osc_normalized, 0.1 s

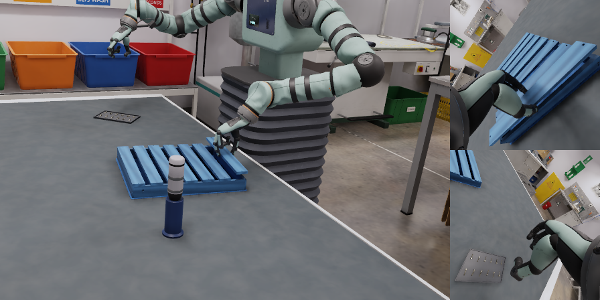R 506 -246 228, 0 0 -100, 90 43 0, 29, tips 13 11 91, 13 68 91, 5 36 62. L 355 323 61, 0 0 -100, -99 15 1, 17, tips 13 -19 104, 13 -59 105, 6 -38 52. Base. Camera 1020 1501 567, -46 -82 -35, -88 46 9

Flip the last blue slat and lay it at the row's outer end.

[0.000, 0.000, 0.000, 0.000, 0.000, 0.000, 0.28, 0.000, 0.000, 0.000, 0.000, 0.000, 0.000, 0.000, 0.000, 0.000, 0.001, 0.002, 0.002, 0.000, 0.000, 0.000, 0.95, 0.000, 0.000, 0.000, 0.000, 0.000, 0.000, 0.000, 0.000, 0.000, 0.000, 0.000, 0.000]
